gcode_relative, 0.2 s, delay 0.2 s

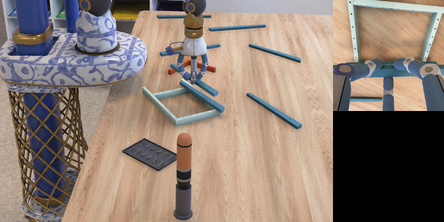R 402 -138 113, 0 0 -100, -9 100 0, 25, tips 0 -21 146, 17 9 145, -19 11 146. Base. Camera 443 -1808 903, -7 87 -48, 100 8 0

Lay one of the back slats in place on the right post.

G91 G1 X0.3 Y-1.0 Z-7.4 A0.0 B0.0 C0.0 S10.6
